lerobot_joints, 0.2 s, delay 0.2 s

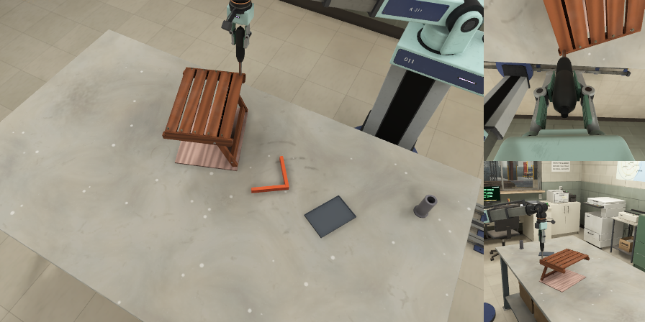R joints 53 103 141 141 -1 -103 -59, 487 -578 343, 1 0 -100, 11 -99 0, 30. Torso joints 675. Base. Camera 1379 -60 1177, -48 -27 -83, -50 87 0
{"j1.pos": 52.7, "j2.pos": 102.9, "j3.pos": 141.0, "j4.pos": 141.0, "j5.pos": -0.8, "j6.pos": -102.7, "j7.pos": -59.0, "grip.pos": 31, "t1.pos": 675.0, "forward.pos": 0.0, "left.pos": 0.0, "turn_left.pos": 0.0}

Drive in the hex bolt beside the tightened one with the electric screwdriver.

{"j1.pos": 52.7, "j2.pos": 103.0, "j3.pos": 141.7, "j4.pos": 141.8, "j5.pos": -0.9, "j6.pos": -103.2, "j7.pos": -59.0, "grip.pos": 20, "t1.pos": 674.7, "forward.pos": 0.0, "left.pos": 0.0, "turn_left.pos": 0.0}
